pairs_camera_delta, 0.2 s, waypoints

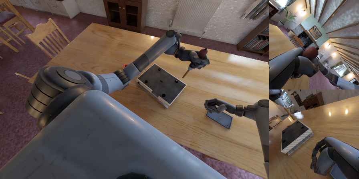R 457 123 593, -82 43 39, 0 -67 74, 0, tips 18 38 107, 24 50 109, 6 44 67, -13 42 60. L 325 -102 432, 9 87 -48, -100 9 -3, 0, tips 38 -57 105, 24 -36 71, 6 -35 70, -12 -31 65. Base. Head 35 62. Camera 650, 0 -47 -89

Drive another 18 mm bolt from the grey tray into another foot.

R: position x=-24 y=-2 z=-7 rotation rx=-3.0 ry=-5.8 rz=+13.2 thumb thumb_x=+1 thumb_y=+2 thumb_z=-1 index index_x=+0 index_y=-3 index_z=-3 middle middle_x=+0 middle_y=+0 middle_z=+0 ring ring_x=+0 ring_y=+0 ring_z=+0 | L: position x=+7 y=+28 z=-33 rotation rx=+0.4 ry=+0.0 rz=-0.1 thumb thumb_x=+0 thumb_y=-3 thumb_z=-1 index index_x=+1 index_y=-10 index_z=-14 middle middle_x=+0 middle_y=-7 middle_z=-14 ring ring_x=-1 ring_y=-10 ring_z=-10 | base forward=+0 left=+0 turn_left=+0.0 | head pan=-0.1 tilt=+0.0
